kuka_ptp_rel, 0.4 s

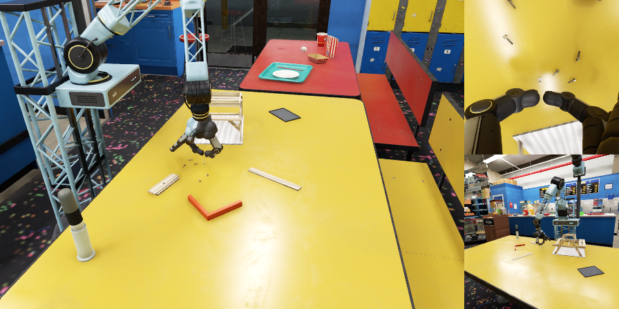R joints -10 47 -35 125 65 38 119, 543 -134 39, -1 17 -99, -96 28 6, 4, tips 0 -15 158, 30 125 157, 0 12 160, -30 124 157. Torso joints 510. Base. Camera 826 -1326 729, -12 86 -49, 99 14 -1

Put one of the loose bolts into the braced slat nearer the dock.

PTP_REL {A1 -0.07, A2 0.90, A3 -0.43, A4 -0.05, A5 2.00, A6 0.47, A7 0.05}
GRIP(3.9)
